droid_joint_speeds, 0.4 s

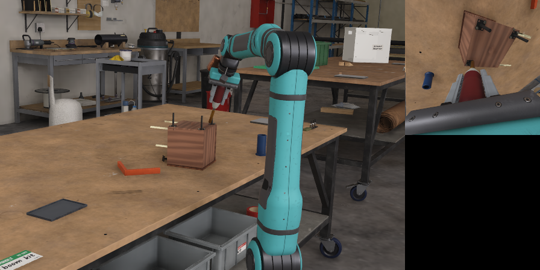R joints 46 -7 103 10 62 3, 511 -417 257, 37 -16 -91, 75 63 20, 35. Base. Camera -501 1337 555, 51 -83 -21, -85 -53 3

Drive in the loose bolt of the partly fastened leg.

[-0.02, 0.05, -0.07, -0.06, 0.11, -0.09, 1.00, 0.000, 0.000, 0.000]
